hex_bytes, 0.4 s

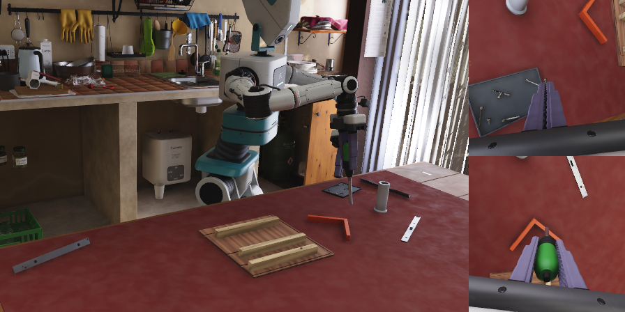R 398 488 1553, 13 98 -14, 40 -18 -90, 30. L 439 625 1863, -19 80 -57, -68 -53 -51, 2. Base. Camera 702, 2 29 96, 100 -5 0

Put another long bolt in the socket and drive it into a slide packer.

A3A6296F88AE842679FFF857871833635934AACF70800800800
